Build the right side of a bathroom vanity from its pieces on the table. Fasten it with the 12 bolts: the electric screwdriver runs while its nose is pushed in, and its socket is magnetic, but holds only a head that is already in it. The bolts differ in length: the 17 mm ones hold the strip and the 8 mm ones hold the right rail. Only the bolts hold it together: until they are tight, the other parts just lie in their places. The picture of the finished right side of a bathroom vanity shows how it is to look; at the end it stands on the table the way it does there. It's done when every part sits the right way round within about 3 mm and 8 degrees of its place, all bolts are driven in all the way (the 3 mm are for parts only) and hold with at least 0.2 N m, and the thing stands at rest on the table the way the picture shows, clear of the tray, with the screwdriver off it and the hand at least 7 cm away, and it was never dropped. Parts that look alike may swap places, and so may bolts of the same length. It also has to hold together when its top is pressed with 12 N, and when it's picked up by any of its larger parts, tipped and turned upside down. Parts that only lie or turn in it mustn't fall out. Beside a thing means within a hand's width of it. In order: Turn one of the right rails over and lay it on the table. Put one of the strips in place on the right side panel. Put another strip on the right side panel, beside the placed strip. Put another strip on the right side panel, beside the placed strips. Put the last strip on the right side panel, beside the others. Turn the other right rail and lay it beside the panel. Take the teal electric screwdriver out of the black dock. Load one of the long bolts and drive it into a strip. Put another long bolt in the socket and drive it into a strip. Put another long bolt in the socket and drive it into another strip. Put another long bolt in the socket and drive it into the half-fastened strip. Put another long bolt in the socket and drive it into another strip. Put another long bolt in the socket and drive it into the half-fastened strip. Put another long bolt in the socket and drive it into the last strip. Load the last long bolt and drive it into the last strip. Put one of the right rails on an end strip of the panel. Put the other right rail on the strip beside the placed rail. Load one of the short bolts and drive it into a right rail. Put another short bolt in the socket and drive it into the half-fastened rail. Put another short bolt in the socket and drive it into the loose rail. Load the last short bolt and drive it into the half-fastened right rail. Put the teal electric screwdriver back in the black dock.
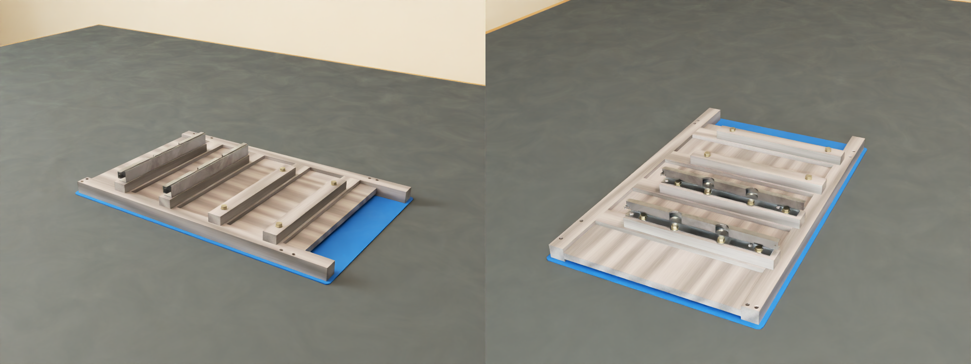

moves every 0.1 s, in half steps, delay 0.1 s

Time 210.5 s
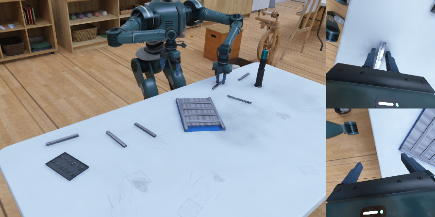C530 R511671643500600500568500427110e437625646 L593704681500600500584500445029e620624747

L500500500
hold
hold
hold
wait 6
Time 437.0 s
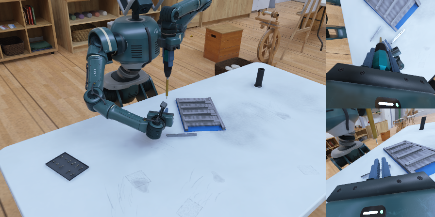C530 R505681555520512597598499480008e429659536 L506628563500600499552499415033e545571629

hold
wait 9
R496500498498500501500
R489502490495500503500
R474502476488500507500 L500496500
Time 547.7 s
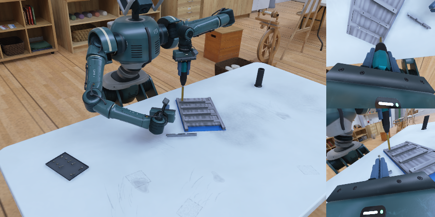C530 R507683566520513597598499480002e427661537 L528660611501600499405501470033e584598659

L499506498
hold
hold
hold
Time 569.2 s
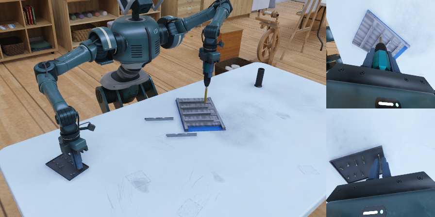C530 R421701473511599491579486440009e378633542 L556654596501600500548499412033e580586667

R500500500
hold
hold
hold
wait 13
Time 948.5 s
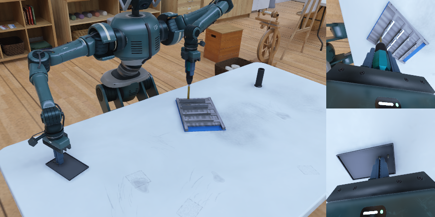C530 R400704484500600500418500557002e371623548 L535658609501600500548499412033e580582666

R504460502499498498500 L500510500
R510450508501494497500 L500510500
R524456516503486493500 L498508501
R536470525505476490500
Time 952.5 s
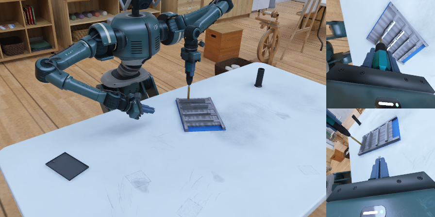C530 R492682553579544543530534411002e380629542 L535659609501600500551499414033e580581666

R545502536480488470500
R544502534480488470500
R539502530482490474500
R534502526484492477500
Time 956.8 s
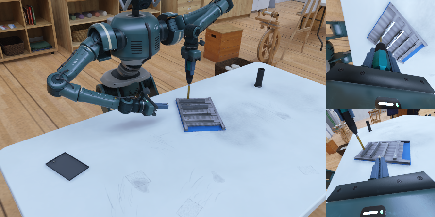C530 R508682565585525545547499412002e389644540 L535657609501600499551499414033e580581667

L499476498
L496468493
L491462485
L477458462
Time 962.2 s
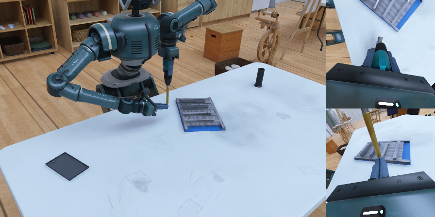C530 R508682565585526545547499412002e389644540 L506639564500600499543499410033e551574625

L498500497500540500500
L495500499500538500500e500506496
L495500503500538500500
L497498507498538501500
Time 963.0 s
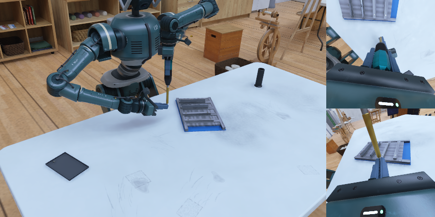C530 R507682565585526546547499412002e389644540 L506639565500600499488499401033e554578624

L499500498502538499500
L498498501502540499500
L499496503500538500500e502502499
L499498503500538500500
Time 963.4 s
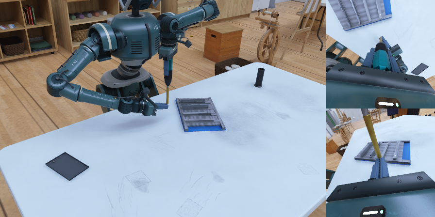C530 R508682565585525546547499412002e389644540 L506639566500600499460500409033e555581623

L500498500500538500500
L500498500502538499500
L500496500502538499500
L501496502500538500500
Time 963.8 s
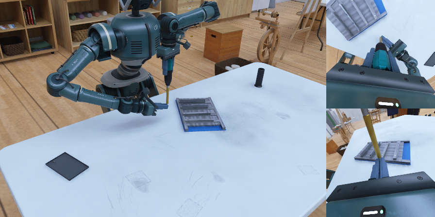C530 R508682565585525546547499412002e389644540 L506639566501600500436500423033e556583623

L501498502500538500500
L501498502500538500500
L500498500500538500500
L501498502500538500500
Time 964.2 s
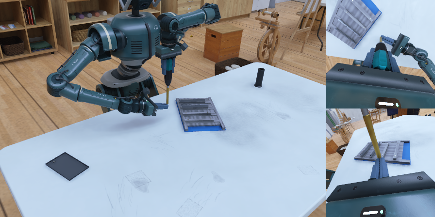C530 R508682565585525545547499412001e389644540 L506639567501600499417500445033e557585622

L501498502500538500500e502504499
L501498502500538500500
L500500500502530499500
L500500500502512499500
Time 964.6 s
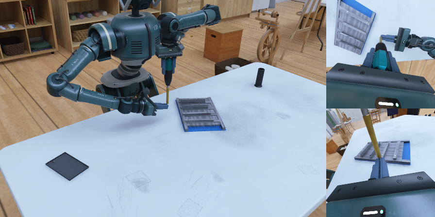C530 R507682565585525545547499412002e389644540 L506639567500600499405500470033e558587622

L501498502500496500500
L501494502
L499494503
L498494501
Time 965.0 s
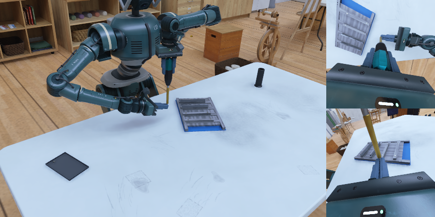C530 R508682565585525546547499412001e389644540 L507639567500600499405500470033e558587622

hold
hold
hold
hold
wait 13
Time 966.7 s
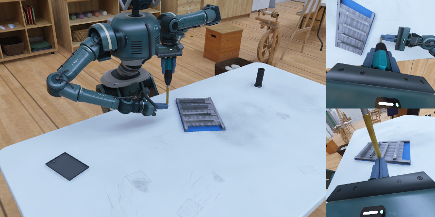C530 R507682565585525546547499412001e389644540 L506639567501600499405500470033e558587622

hold
hold
R500502500500500500514
R500502500500500500508
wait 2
R500498500
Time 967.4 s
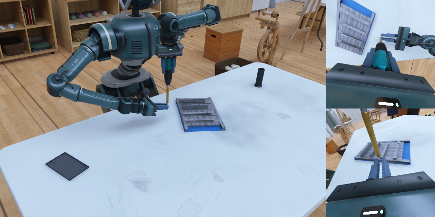C530 R507683565585525546547499412009e389645540 L506639567500600499405500470033e558587622

R491496496
R482492490
R471490483502500503500 L500496500
R463490478505502509500 L504494502
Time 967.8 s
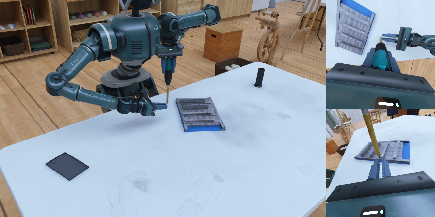C530 R506682564585525545547499412009e388644541 L506639567500600499405500470033e558587622

R461494474512504516500 L517496513
R460498473519506524500 L535502528
R459500471522508529500 L559514544
R459500471521510532500 L576522557e565510566
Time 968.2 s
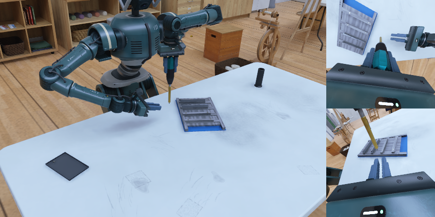C530 R497680559584531546544511411009e382637542 L510639570501600499405500470033e562587625

R459500471521512532500 L586526565
R458500469520512530500 L587524567
R455502469520512530500 L589526566
R456500470520512530500 L587524562e549522589
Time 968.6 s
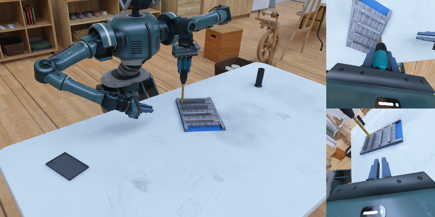C530 R488680552579542545532534412009e377630544 L528644583500600499405500470033e576591641

R457500472519514531500 L578524560
R456500470519516531500 L567522553
R455502469518516529500 L546522538
R457502468518518529500 L527520521
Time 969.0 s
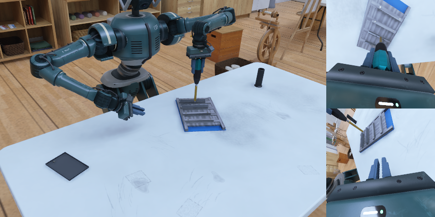C530 R479680546573553543513552415009e373625546 L544650596500600499405500470033e585597659

R457502468518518529500 L511518507
R456502470518518529500 L503516501
R456502470515520528500 L500510500
R456502470515520528500 L500504500
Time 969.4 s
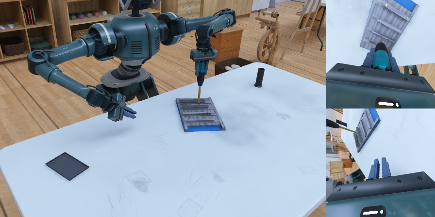C530 R470681539566562542489563423009e370623549 L548654598501600499405500470033e587600662

R455504469515522528500 L500500500
R455504469513522529500
R456502470512522528500
R455504469512524528500
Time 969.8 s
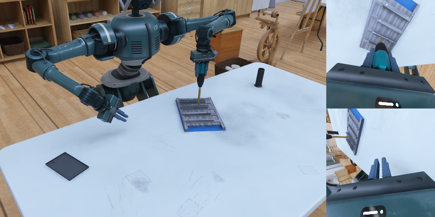C530 R460681533558571539464565434009e368621551 L548655598501600499405500470033e587600662

R455506469512524528500
R455506469512524528500
R455504469509526527500
R456504470509526527500
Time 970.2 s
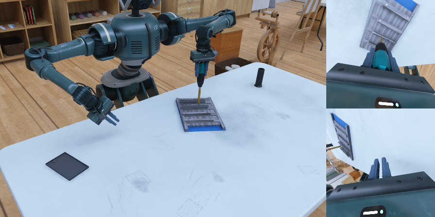C530 R451682526550579536440561448009e367621552 L548655598501600499405500470033e587600662

R456504470508526525500
R457506468507526526500
R454508467507528526500
R455510469506528525500
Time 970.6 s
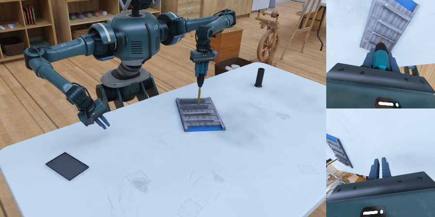C530 R441683519540586532421550466009e366620552 L548655598501600499405500470033e587600662

R454510470504528526500
R453508468504530526500
R455508469503530524500
R455510469503530524500
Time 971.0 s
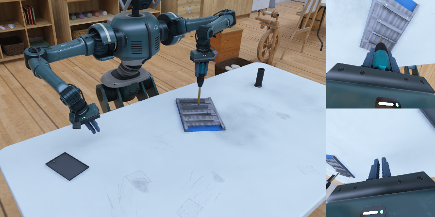C530 R431685512530591528407535486009e366620552 L548655598501600499405500470033e587600662

R455510469501530525500
R455510469500530523500
R456510470499530522500
R456510470499532522500
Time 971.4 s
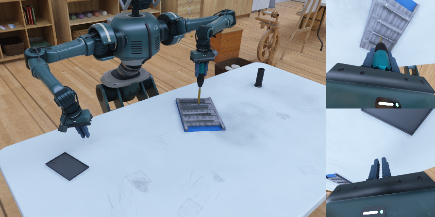C530 R422687506520595523402518509009e367620552 L548655598501600499405500470033e587600662

R455508469497532523500
R455508469496532521500
R454510470495532522500
R454510470495532522500
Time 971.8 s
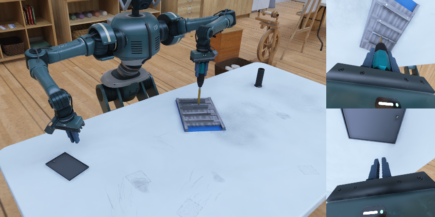C530 R413689499509598518405503532009e368621551 L548655598501600499405500470033e587600662

R455510469494532520500
R457512468493530519500
R460526468493530519500
R462538472491528517500
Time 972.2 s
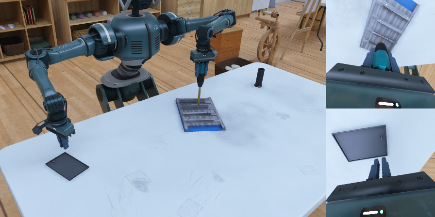C530 R402692491497599513417491555009e370622549 L548655598501600499405500470033e587600662

R469540479494522513500e511502491
R477532486495514508500
R489520493496508505500
R495512499
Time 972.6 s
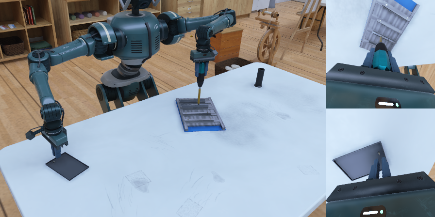C530 R396700487491599510427487567009e372623547 L548655598501600499405500470033e587599662

hold
R500502500
hold
hold
hold
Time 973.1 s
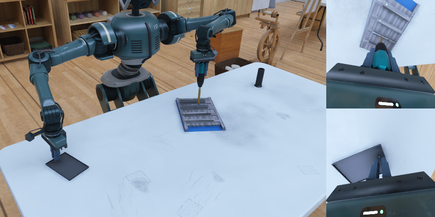C530 R396701487490599509428487568009e372623547 L548655598501600499405500470033e587599662

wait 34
R501508502500498500500 L500504500
R501514502500496500500 L500508500
R501514502 L500506500
R500510500 L501502497
R500508500
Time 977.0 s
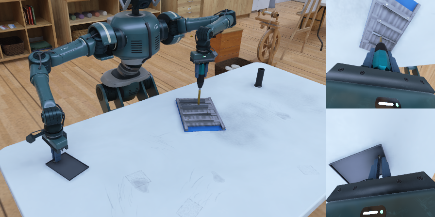C530 R396703487490599509427486566009e372624547 L548657598501600500405501470033e587600662

R500506500
R502504499 L499498498
R503502498
R504502495 L500502500
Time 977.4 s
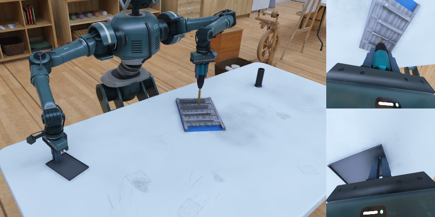C530 R396704487490599509427486567009e372624547 L548657598501600499405500470033e587600662

R506502494499500498500 L498504501
R506504494493500492500
R503504498487500487500
R502504499486500485500 L500498500
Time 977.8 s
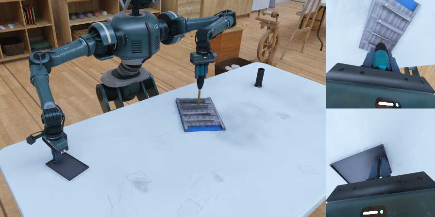C530 R397704487493600506426490567008e372624547 L548658598501600499405500470033e587601662

R502504499490500487500
R502504499493500492500
hold
R500502500
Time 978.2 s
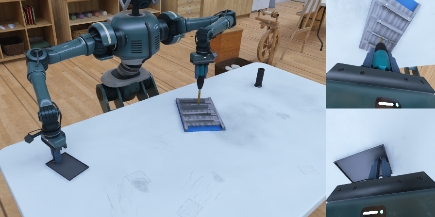C530 R397704486500600499426501567009e368622550 L548658598501600499405500470033e587601662

R500502500502500499491
hold
R500502500500500500500
hold
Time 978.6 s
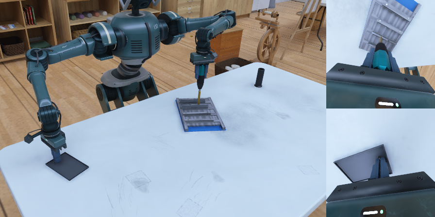C530 R397704486501600500426501567002e368622550 L548658598501600499405500470033e587601662

R500502500
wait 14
L500500500
L500502500
L500502500
L499502503
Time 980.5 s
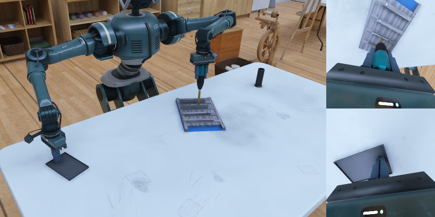C530 R397704486500600500426501567002e368622550 L548658598501600499405500470033e587601662

hold
L502502499
L501502495
L500502496
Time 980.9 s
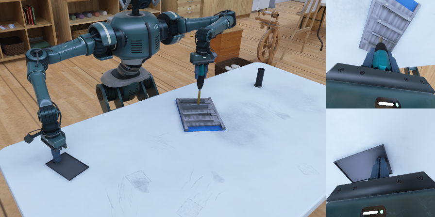C530 R397704486500600500426501567002e368622550 L548658598501600499405500470033e587601662

L496502500
L499502503
L507502503
L505502501
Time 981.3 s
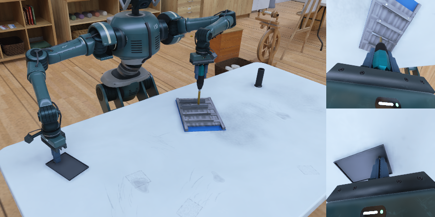C530 R397704486500600500426501567002e368622550 L548658598501600499405501470033e587601662

L500502500
hold
hold
hold
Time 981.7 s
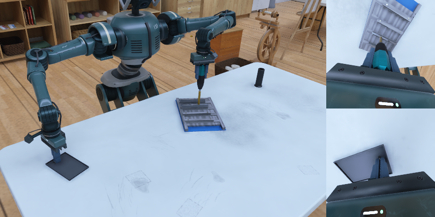C530 R397704486500600500426501567002e368622550 L548658598501600499405500470033e587601662

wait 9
L497500502
hold
L501500497
L504502495
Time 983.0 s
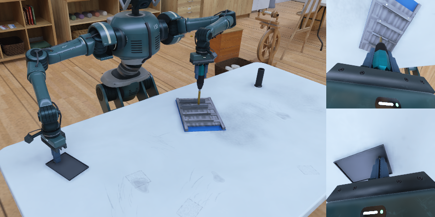C530 R397704486500600500426501567002e368622550 L548658598501600499405501470033e587601662

L503502501
L500502504
L497502502
L496502498
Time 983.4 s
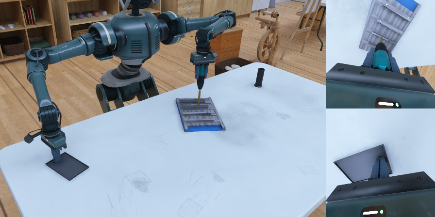C530 R397704486500600500426501567002e368622550 L548658598501600499405500470033e588601663

L501500497
L506500499
L503502501
L497500499
